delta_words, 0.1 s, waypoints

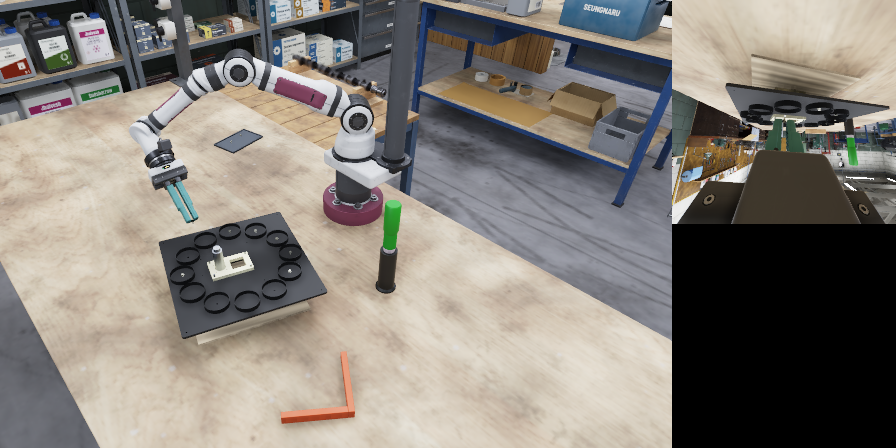R -336 674 902, 51 57 -65, 81 -5 59, 6. Camera 810, 0 61 79, 100 -1 0

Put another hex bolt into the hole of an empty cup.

R right 1 down 2 near 52 tipnear 6 ccw 1 tipright 3 close 3
